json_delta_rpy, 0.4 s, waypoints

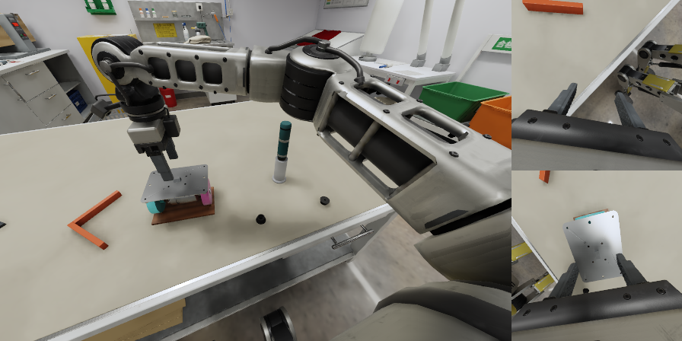R 481 50 156, 0 0 -100, 99 -15 0, 70. L 252 377 72, 25 -40 -88, -85 -53 0, 70. Base. Head -21 42. Camera 118 -30 414, 70 -26 -67, -35 -94 0

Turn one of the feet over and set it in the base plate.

{"right": {"position": {"x": 0.0, "y": 0.0, "z": -0.1}, "rotation": {"roll": 0.0, "pitch": 0.0, "yaw": 0.1}}, "left": {"position": {"x": 21.3, "y": 66.1, "z": 5.7}, "rotation": {"roll": -0.1, "pitch": 0.1, "yaw": 12.5}}}
